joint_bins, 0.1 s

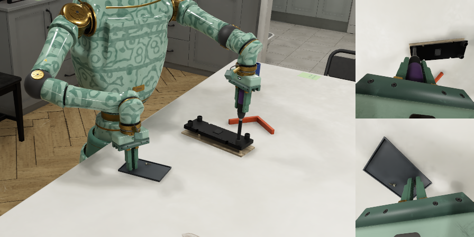R joints 59 52 -67 101 90 -98 83, 486 -284 17, 8 0 -100, -13 -99 -1, 9. L joints 87 6 -63 54 109 -128 -12, 619 78 180, 0 0 -100, -99 17 0, 31. Torso joints 279. Base. Camera 1615 -1150 851, -66 62 -42, 67 74 5

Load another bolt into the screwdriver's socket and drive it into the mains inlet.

127 128 128 127 127 129 127 44 128 128 128 128 128 128 128 1 128 128 128 128
